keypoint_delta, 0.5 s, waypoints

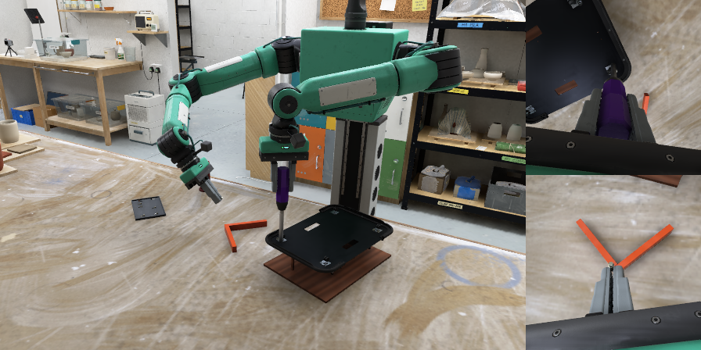R -132 545 1141, 60 78 -17, -26 -1 -97, 2. L 50 415 938, 0 100 -1, -99 0 -11, 28. Base. Camera 650, 0 38 92, 100 -1 0

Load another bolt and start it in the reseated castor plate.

R580515484542439447529439442 L501504499510500502491500499 B500500500
